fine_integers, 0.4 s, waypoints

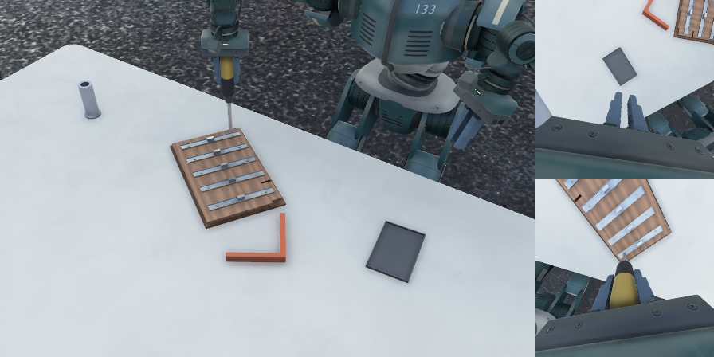R 352 -333 966, 0 1 -100, 54 -84 -1, 33. L 384 249 1043, 24 -19 -95, -64 -77 -1, 12. Base. Camera 1266 364 1692, -62 -39 -68, -54 84 1
35210,-33261,96576,-30057,-8892,31,3268,38430,24939,104286,28283,-10219,4540,1184,0,0,0

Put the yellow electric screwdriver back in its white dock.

46913,-32221,105691,-30277,-8140,40,28,38428,24964,104274,28278,-10219,4544,1184,-1,-15,0
